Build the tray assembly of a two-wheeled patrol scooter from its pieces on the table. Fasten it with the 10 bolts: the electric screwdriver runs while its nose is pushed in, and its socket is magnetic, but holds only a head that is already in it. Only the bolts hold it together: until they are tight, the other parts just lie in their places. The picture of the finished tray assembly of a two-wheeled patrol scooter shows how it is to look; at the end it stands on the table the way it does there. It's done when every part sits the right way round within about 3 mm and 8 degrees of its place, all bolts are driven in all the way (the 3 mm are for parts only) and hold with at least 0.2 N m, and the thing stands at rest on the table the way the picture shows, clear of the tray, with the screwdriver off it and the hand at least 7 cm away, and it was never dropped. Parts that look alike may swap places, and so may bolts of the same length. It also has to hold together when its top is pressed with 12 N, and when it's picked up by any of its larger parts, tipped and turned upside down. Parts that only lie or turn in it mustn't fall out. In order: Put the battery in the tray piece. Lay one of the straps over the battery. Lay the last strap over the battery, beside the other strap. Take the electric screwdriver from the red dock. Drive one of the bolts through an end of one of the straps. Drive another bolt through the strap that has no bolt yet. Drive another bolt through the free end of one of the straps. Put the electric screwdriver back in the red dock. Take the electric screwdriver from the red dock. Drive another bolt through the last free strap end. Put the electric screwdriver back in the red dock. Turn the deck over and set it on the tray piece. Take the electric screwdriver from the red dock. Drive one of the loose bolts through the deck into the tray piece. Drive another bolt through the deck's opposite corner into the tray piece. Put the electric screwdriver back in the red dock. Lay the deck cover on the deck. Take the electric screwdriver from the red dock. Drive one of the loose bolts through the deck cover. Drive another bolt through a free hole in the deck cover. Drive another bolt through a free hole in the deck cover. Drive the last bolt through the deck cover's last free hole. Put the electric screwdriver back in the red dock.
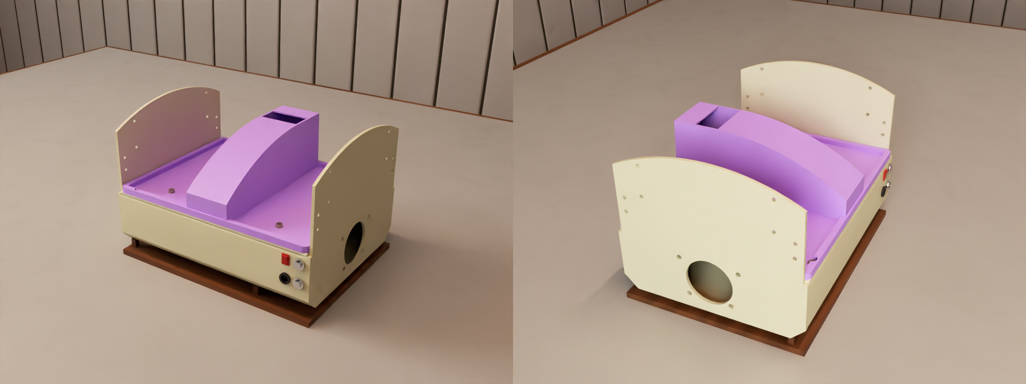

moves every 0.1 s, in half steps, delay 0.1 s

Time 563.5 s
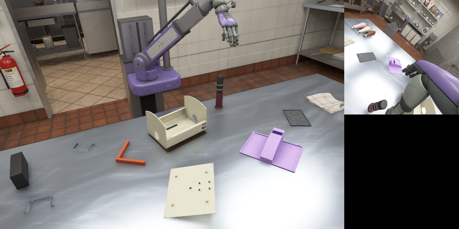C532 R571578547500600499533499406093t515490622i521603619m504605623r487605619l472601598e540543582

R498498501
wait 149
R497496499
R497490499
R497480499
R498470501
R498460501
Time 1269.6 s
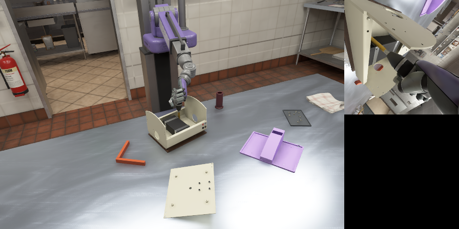C532 R490630496413516453550525417000t537565602i519531575m505529574r492526568l480528564e514603564

R503498501
R501498504
R500500506
Ri500499477
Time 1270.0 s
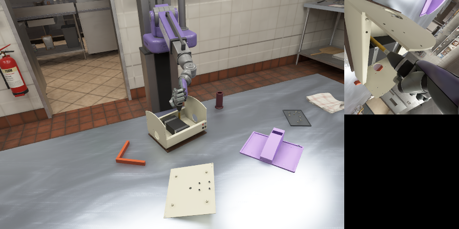C532 R491630496413515452550525417000t537565602i519531575m505529574r492526568l480528564e514603564

R497498503
R497498503
R495498504
R496500501m501500499
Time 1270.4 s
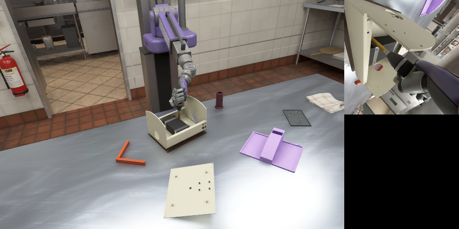C532 R491630496413515453550524417000t537565602i519531575m505529574r492526568l480528564e514603565

R496498499
hold
R497498499
R499498498
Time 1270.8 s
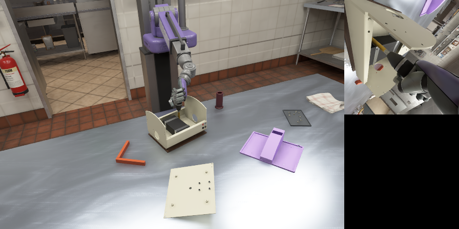C532 R490630496413516453550525417000t537565602i519531575m506529574r492526568l480528564e514603564

Rm500501499
R500500500
R500498500m499500499
R502498499
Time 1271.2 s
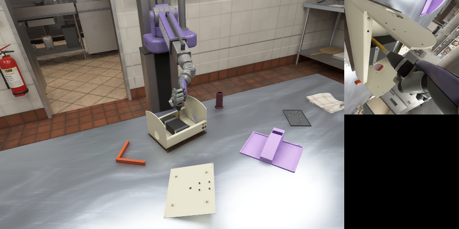C532 R490630496413516453550525417000t537565602i519531575m506529574r492526568l480528564e514603564

R503498501
hold
R499500504
hold
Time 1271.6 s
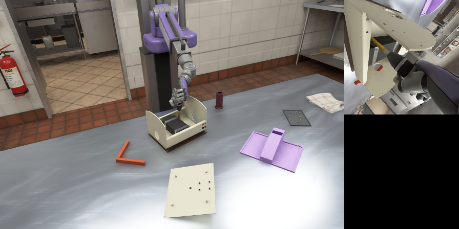C532 R491630496413515452550525417000t537565602i519531575m505529574r492526568l480528564e514603564

R497498503
Ri501499477
hold
R498500501
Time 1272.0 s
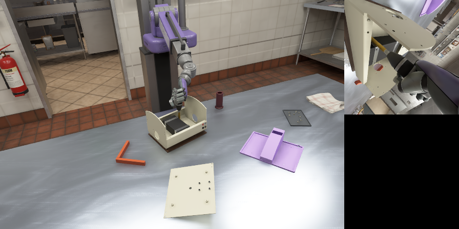C532 R490630496413516453550524417000t537565602i519531575m505529574r492526568l480528564e514603564

hold
R498498501
Rm501500499
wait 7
Rm499500499
hold
hold
hold
R498500501
hold
R498502501
R497502499
Rm501500499
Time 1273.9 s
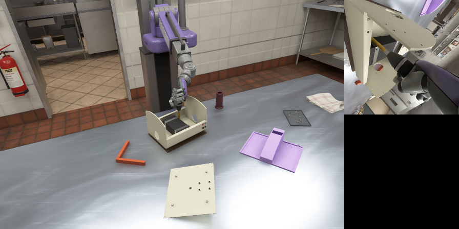C532 R490630496413516453550524417000t537565602i519531575m505529574r492526568l480528564e514603564

R498502501
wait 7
Rm499499499
hold
hold
R497502499i500499477
hold
hold
R498502501m501500499
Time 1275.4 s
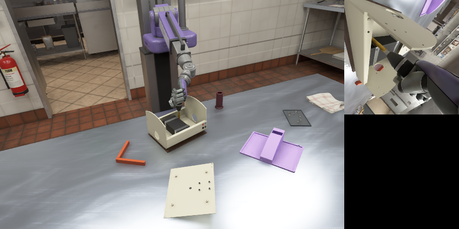C532 R490631496414517453550525417000t537565602i519531575m505528574r492526568l480528564e513603564

hold
R498504501
Rm500501499
hold
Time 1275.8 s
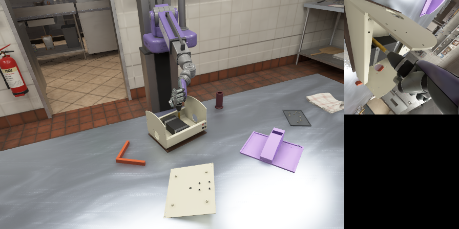C532 R490631496414517453550525417000t537565602i519531575m506529574r492526568l480528564e513603564

hold
hold
hold
hold
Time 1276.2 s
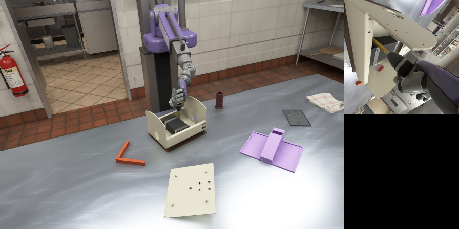C532 R490631496414517453550525417000t537565602i519531575m506529574r492526568l480528564e513603564

Rr500503484
R500504500
hold
hold
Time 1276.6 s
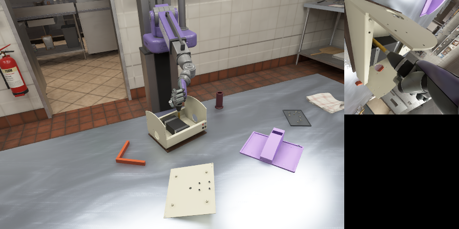C532 R490631496414517453550525417000t537565602i519531575m506529574r492526568l480528564e513603564

Ri501499477
hold
Rm500499499
hold
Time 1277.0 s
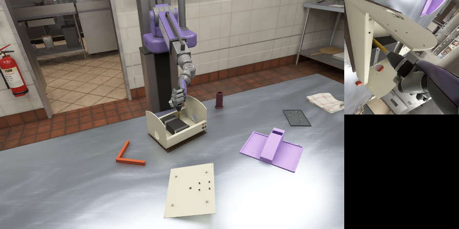C532 R490631496414517453550525417000t537565602i519531575m506529574r492526568l480528564e513603564

hold
hold
hold
hold
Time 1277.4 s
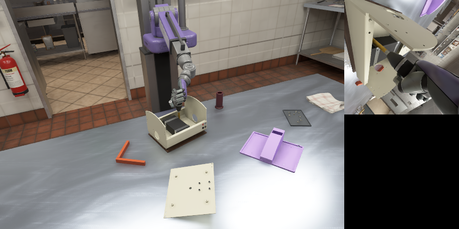C532 R490631496414517453550525417000t537565602i519531575m506528574r492526568l480528564e513603564

hold
Rm500500498
R500500500
R501494502
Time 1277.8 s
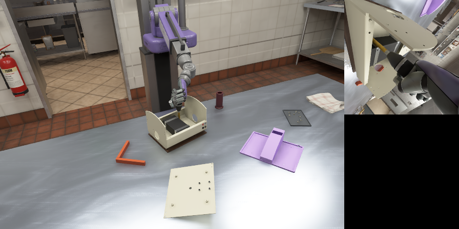C532 R490631496414517453550525417000t537565602i519531575m506529574r492526568l480528564e513603564

R501492502
R501494502
hold
Rm500501499
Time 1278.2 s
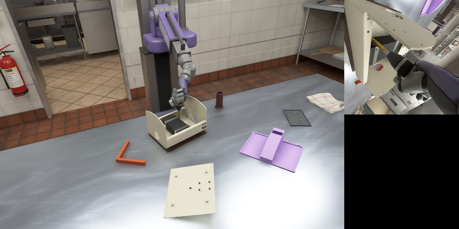C532 R490630496413516452550525417000t537565602i519531575m506529574r492526568l480528564e514603564

hold
hold
hold
Rm500500499
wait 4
R498496501
R498494501
R498490501m500499499
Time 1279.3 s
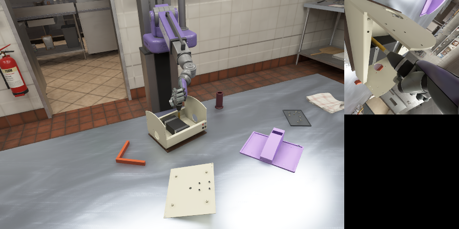C532 R490630496413515452550525417000t537565602i519531575m506529574r492526568l480528564e514603564

R501486502
R502480506
R504478507
R508476510
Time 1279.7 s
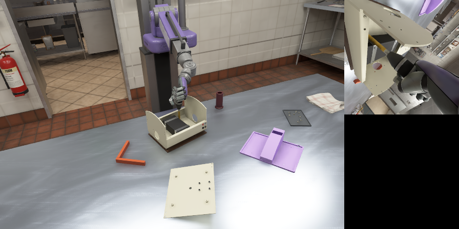C532 R491627496413515452550525417000t537565602i519531575m506528574r492526568l480528564e514600565

R510476509
R507480508m500500499
R504486505
hold
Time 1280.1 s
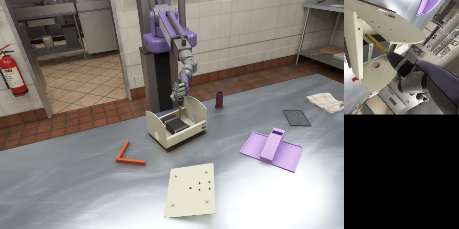C532 R493623498413515452550525417000t537565602i519531575m506528574r492526568l480528564e516597566

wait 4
Rm500501499
hold
hold
hold
Rm500500499
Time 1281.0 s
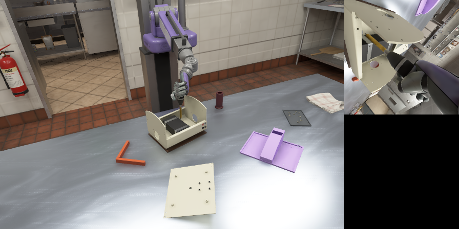C532 R493623498413515452550525417000t537565602i519531575m506529574r492526568l480528564e516597566

hold
hold
hold
hold
hold
hold
Ri500499477m500499499
hold
hold
hold
hold
Rm500500499
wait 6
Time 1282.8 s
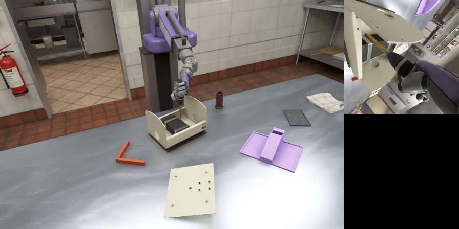C532 R493623498413515452550525417000t537565602i519531575m506529574r492526568l480528564e516597566

hold
hold
Rm500501499
hold
Rr499503485
hold
hold
Rm500500499
hold
Rr500503485
hold
hold
Ri501499477
Rm500499499
hold
hold
hold
hold
hold
Rm500500499
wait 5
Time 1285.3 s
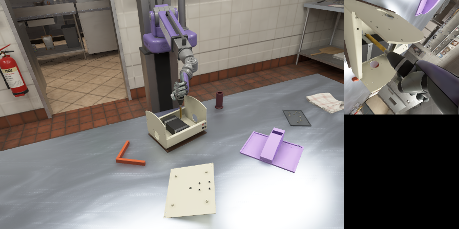C532 R493623498413515452550525417000t537565602i519531575m505529574r492526568l480528564e516597566

hold
hold
hold
Rm500501499
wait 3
Rr500503484
hold
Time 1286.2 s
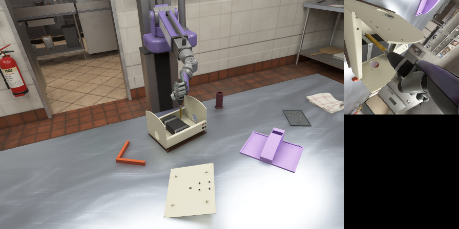C532 R493623498413515452550525417000t537565602i519531575m505529574r492526568l480528564e516597566

Rm500500499
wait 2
Ri500499477
R498502501m500499499
R495510497
R492516494
R491518492
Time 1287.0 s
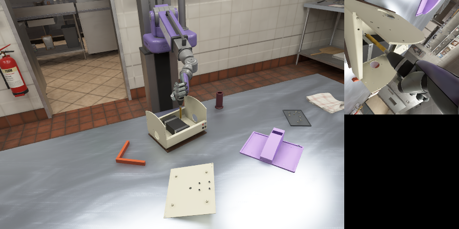C532 R492625497413515452550525417000t537565602i519531575m505529574r492526568l480528564e515599565

R490514495
R490506497t498510494
R490500497l504500497
R493498498
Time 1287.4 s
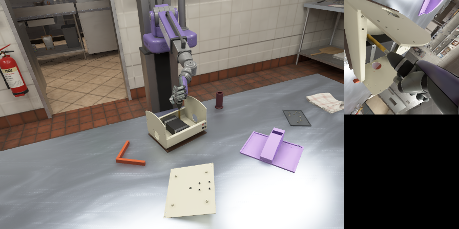C532 R491627496413515453550525417000t537565602i519531575m505529574r492526568l480528564e514601564

R496498499
R496498499
R495498497l503501496
Rm500500499
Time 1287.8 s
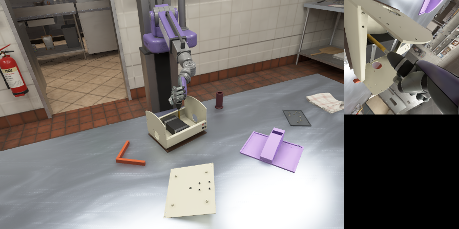C532 R490628495413515453550525417000t537565602i519531575m505529574r492526568l480528565e513601564

Rt497510493
R499496503
R504492505
R509488508
